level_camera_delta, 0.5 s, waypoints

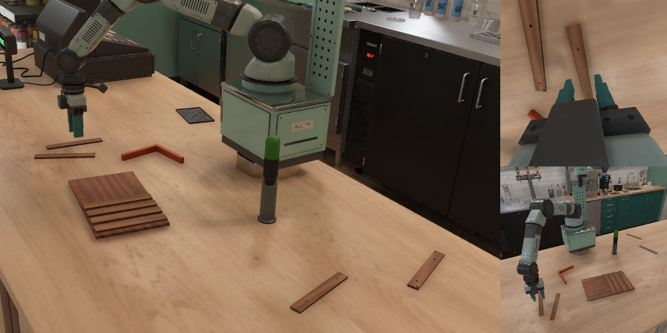R -498 690 1726, 0 100 -1, -51 0 86, 41. Camera 736, 2 41 91, 100 -6 0

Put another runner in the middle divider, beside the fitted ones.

R500533499500499501500
